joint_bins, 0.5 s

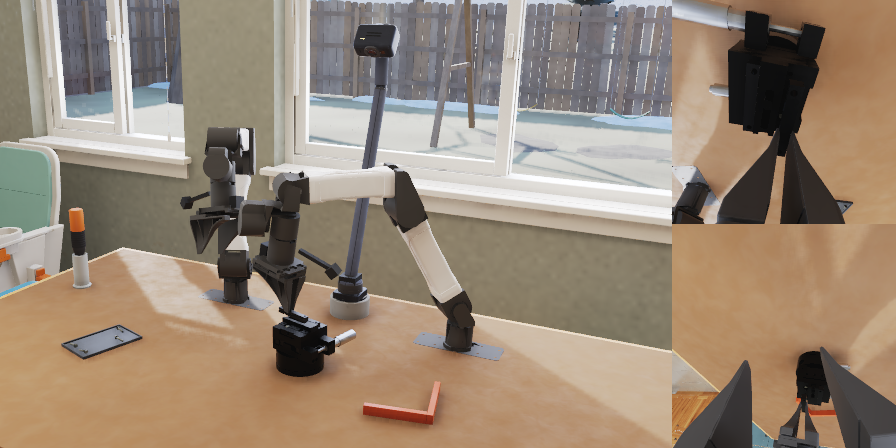R joints 25 -22 103 79 87 -57, 266 -233 211, 29 20 -94, -95 15 -26, 66. L joints 51 29 63 82 84 -55, 325 3 138, -2 -15 -99, 96 -28 3, 10. Camera 1555 667 728, -87 -40 -28, -42 91 2

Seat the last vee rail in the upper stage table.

85 143 142 110 92 150 225 128 133 131 127 129 127 0
